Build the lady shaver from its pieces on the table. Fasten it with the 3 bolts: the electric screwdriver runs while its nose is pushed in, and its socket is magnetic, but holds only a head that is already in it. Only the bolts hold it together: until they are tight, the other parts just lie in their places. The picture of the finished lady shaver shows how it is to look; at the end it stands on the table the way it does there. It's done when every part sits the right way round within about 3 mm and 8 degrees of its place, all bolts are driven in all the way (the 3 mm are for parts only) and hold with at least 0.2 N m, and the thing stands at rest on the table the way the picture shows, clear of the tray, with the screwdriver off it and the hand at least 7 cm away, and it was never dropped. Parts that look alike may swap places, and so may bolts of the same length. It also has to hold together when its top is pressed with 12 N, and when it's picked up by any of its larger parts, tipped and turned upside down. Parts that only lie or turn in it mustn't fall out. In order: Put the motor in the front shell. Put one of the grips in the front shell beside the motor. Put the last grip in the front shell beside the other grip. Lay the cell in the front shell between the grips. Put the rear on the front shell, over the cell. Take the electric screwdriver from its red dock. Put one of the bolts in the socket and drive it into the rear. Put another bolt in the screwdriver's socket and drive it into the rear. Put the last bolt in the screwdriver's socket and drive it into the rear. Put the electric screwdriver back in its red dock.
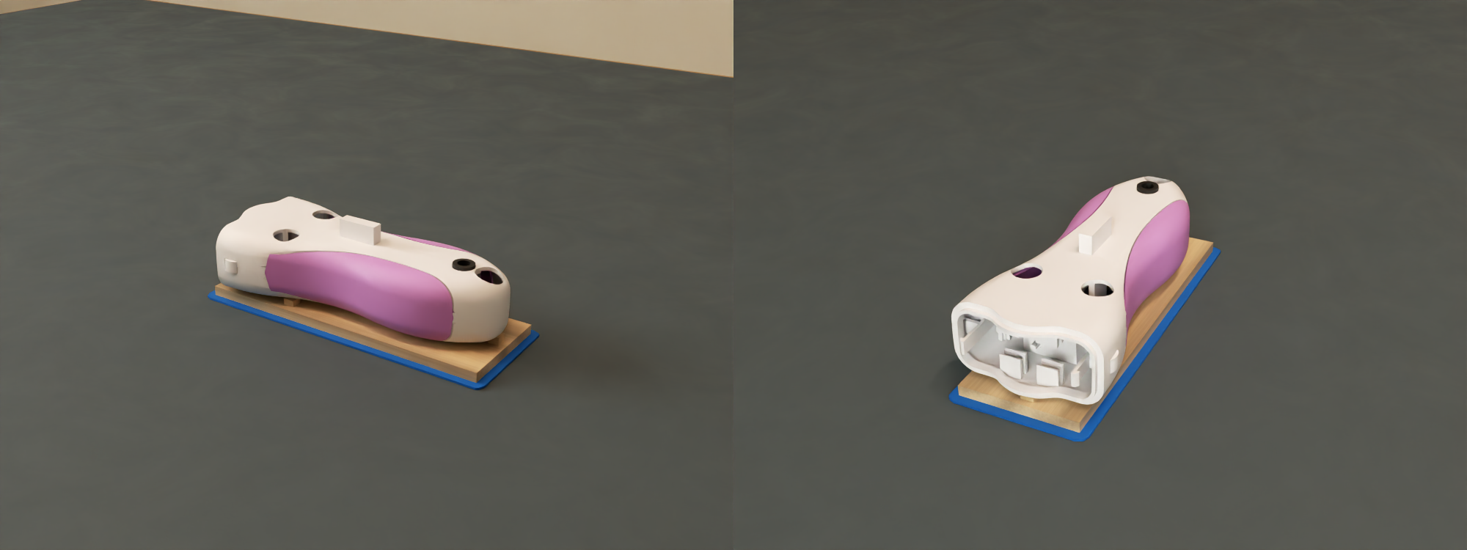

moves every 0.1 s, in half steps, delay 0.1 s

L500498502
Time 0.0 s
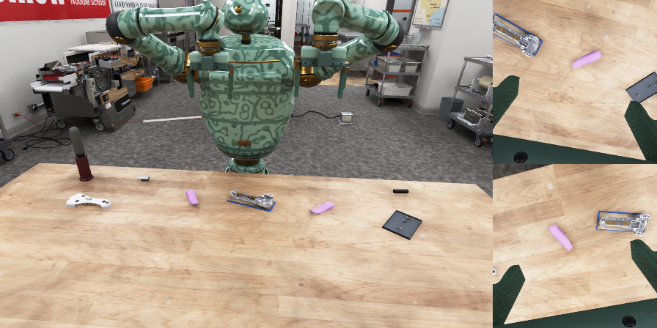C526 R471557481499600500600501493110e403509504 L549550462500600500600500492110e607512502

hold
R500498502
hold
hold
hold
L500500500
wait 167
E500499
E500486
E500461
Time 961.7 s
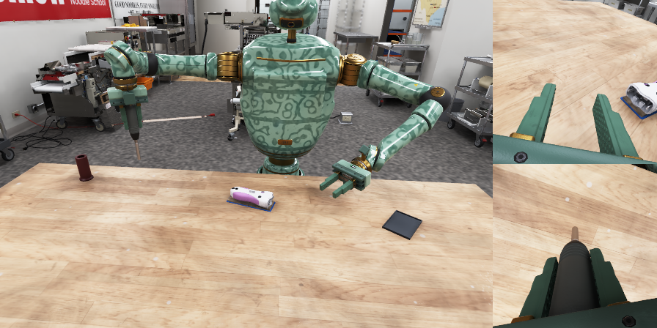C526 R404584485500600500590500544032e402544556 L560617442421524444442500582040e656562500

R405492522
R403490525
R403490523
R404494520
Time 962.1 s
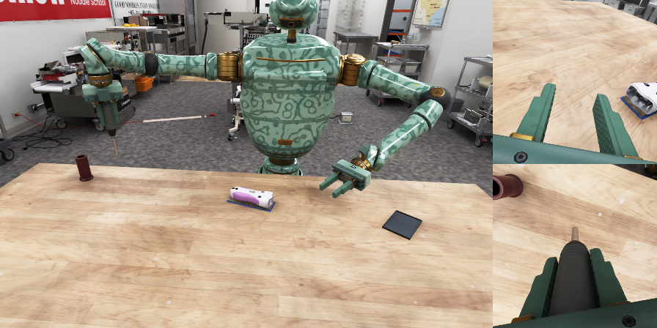C526 R383582489500600500590500544032e402544557 L559617442421524444442500582040e656562500

R404496518
R402494521
R407494522
R413496523e514478442
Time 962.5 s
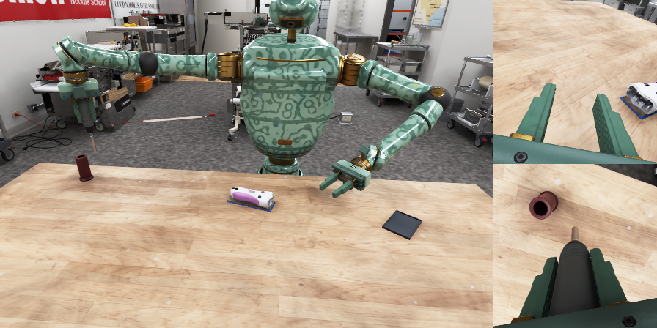C526 R362581493501600500590499544032e403543551 L559617442421524444442500582040e656562500

R438506517
R468514511
R489516504
R497506503
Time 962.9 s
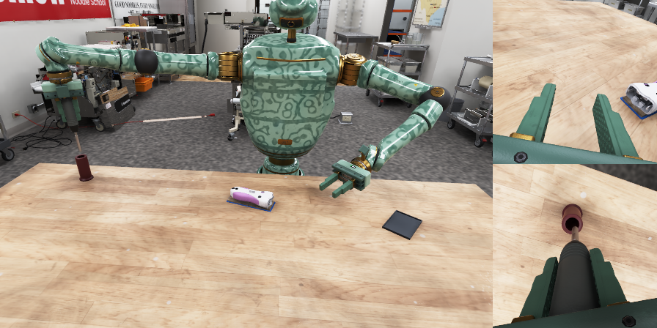C526 R349583497500600499590500544032e405540541 L559617442421524444442500582040e656562500

hold
hold
hold
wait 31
R500510502
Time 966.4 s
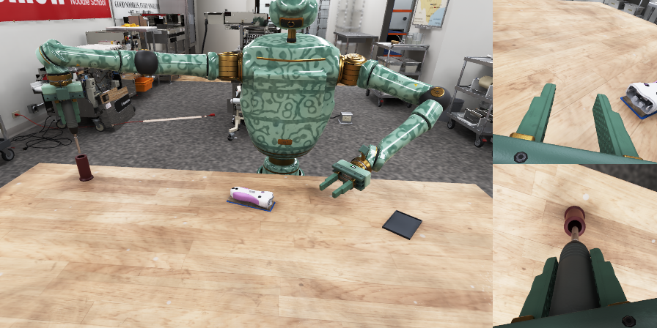C526 R349584497500600500590500544032e405540541 L559617442421524444442500582040e656562500

R500526502
R500540502
R500544500
R500546500
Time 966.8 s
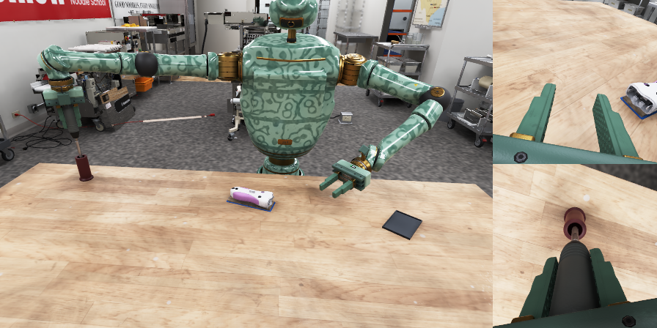C526 R349590497500600500590500544032e405543542 L559617442421524444442500582040e656562500

R500548502
R500546502
R500538502
R500530502
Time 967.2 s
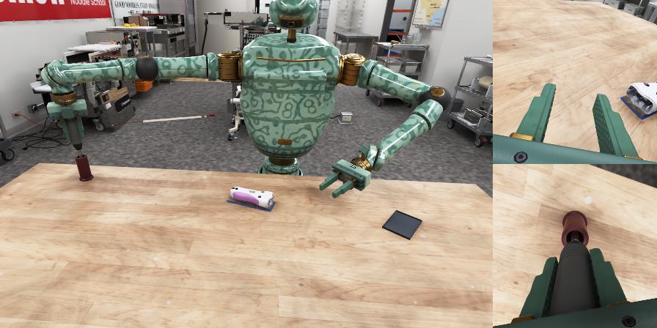C526 R349601497500600500590500544032e405546543 L559617442421524444442500582040e656562500

R500522500
R500516500
R500514500
R500512500
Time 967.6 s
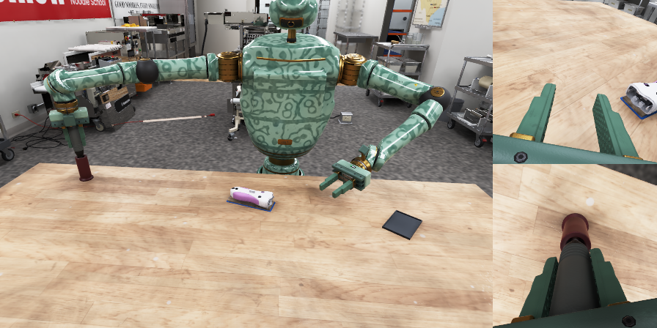C526 R349607497500600500590500544032e405548543 L559617442421524444442500582040e656562500

R500510502
R500504500
R498502500
R498500500
